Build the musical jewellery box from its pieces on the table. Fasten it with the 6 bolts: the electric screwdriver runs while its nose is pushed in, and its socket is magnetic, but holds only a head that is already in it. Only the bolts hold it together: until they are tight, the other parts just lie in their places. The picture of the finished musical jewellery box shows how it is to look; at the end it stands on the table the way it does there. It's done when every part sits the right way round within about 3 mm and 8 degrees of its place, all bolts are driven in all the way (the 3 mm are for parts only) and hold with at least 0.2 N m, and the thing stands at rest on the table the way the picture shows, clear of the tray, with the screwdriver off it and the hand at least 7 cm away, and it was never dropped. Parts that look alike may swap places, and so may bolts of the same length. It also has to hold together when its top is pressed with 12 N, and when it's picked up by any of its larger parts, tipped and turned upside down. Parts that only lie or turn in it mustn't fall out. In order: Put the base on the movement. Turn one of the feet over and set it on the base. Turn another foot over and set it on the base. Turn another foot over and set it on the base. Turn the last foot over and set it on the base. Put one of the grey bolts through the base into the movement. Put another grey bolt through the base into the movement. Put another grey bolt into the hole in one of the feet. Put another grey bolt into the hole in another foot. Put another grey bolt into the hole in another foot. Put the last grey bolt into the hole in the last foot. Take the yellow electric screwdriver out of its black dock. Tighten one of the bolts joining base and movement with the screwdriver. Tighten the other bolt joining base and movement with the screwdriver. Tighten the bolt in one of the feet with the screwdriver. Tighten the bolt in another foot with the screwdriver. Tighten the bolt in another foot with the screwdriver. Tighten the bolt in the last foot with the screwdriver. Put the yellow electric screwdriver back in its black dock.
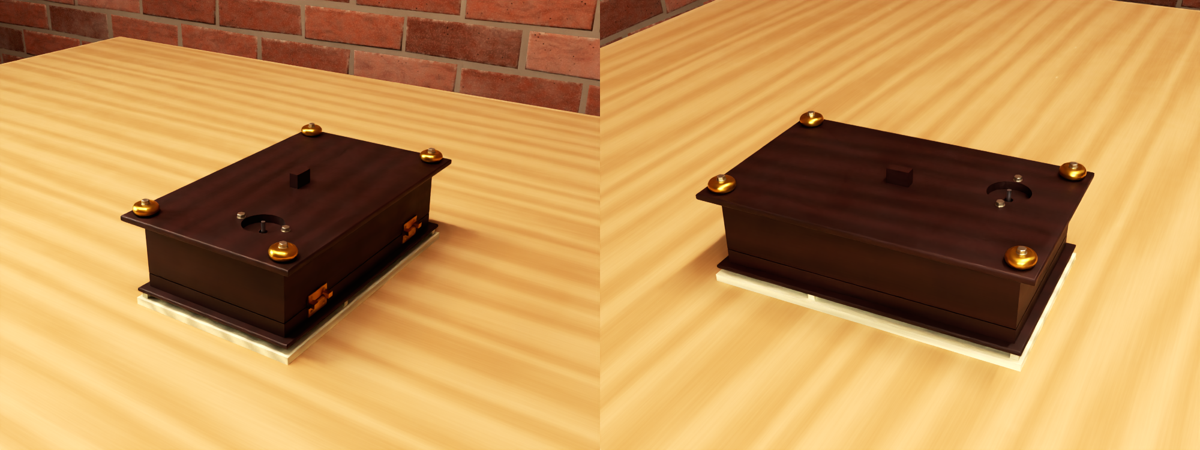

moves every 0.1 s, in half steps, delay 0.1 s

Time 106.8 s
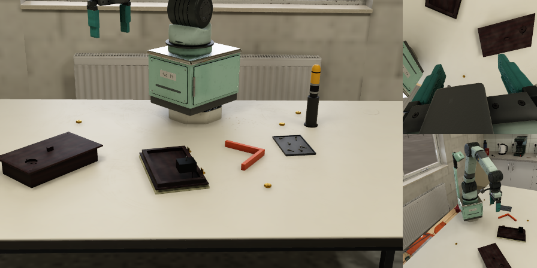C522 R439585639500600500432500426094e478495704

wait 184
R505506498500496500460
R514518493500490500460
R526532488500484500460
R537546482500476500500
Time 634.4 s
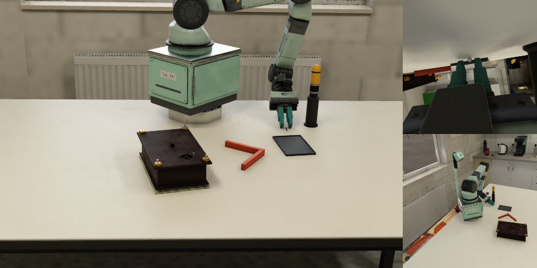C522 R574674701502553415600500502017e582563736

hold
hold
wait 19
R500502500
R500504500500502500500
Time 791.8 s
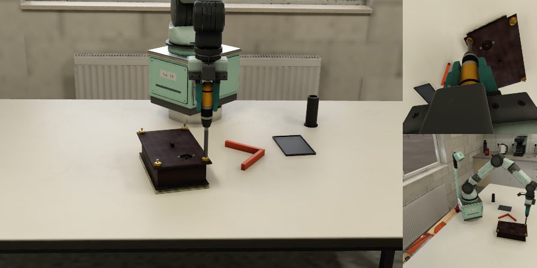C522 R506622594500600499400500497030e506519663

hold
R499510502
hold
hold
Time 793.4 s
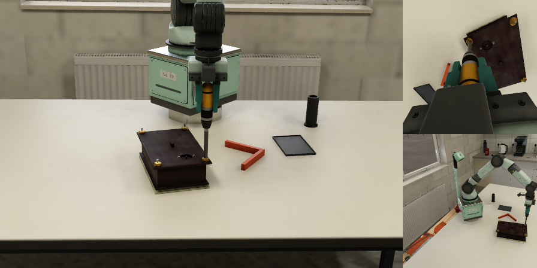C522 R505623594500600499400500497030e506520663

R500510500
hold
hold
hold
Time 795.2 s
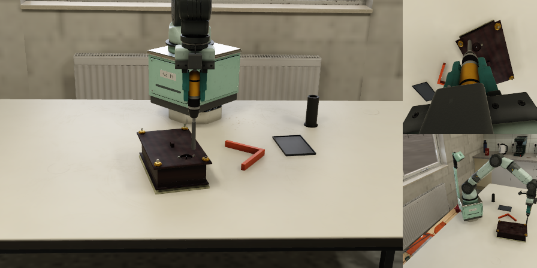C522 R495614590500600499400500497030e502518663

R413482465
R423490470
R437502479
R464514487
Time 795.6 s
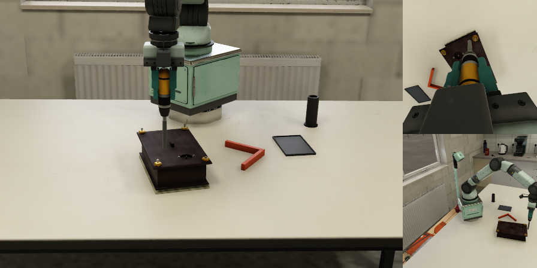C522 R478612583500600499400500497030e493523659

R487522496
R501516498
hold
R500498500
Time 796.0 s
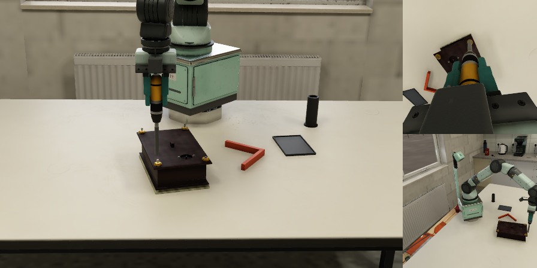C522 R475615582500600499400500497030e490525656

hold
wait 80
R501500503
R500510509
R501518516
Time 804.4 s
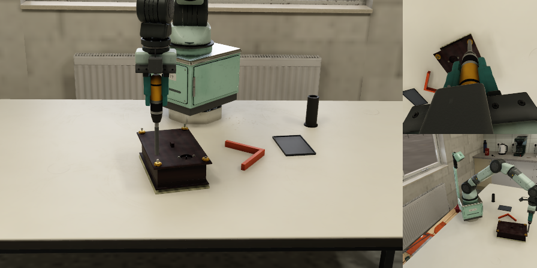C522 R475615582500600499400500497030e490525656

R501520516
R501516512
R501512507
R501508503
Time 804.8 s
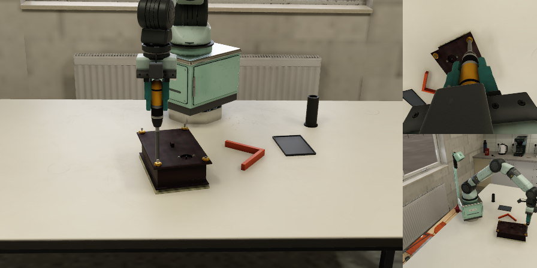C522 R475620585500600499400500497030e490525657

R500504500
R500506500
R499508502
R501510503
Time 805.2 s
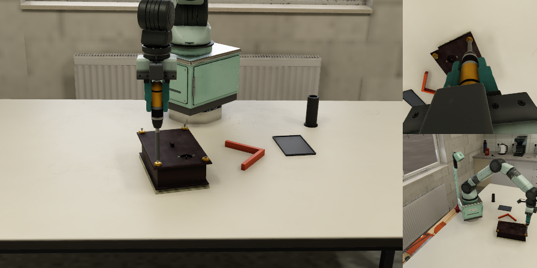C522 R475620585500600499400500497030e490525657

hold
hold
hold
R502504501
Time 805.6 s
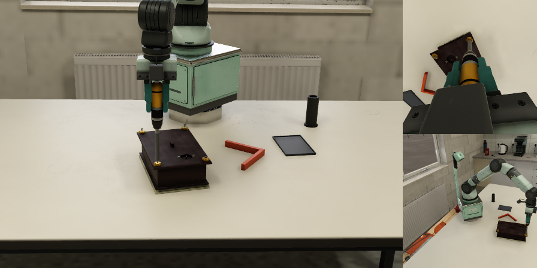C522 R475621586500600499400500497030e491524657

R500502500
R500502500
hold
hold
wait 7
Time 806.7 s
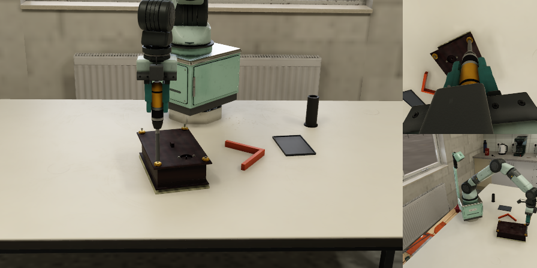C522 R475621586500600499400500497030e491525657

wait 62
R500506500
R500508500
R500510500
hold
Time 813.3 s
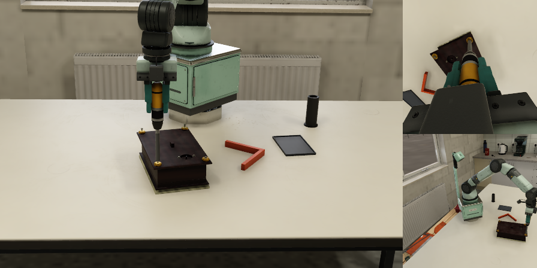C522 R475621585500600499400500497030e490525657

R501508503
R501510503
hold
R500510500
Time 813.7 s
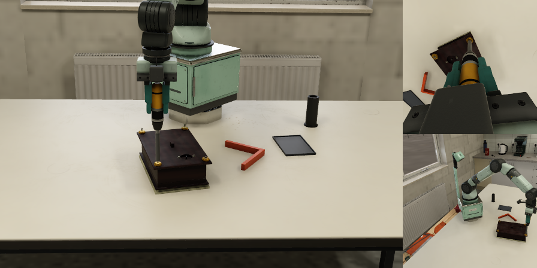C522 R475622586500600499400500497030e491525657

hold
R500510500
hold
R501510503
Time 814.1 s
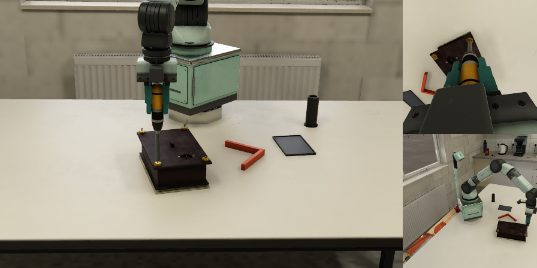C522 R475622585500600499400500497030e490525656

R501510503
hold
R500510500
hold
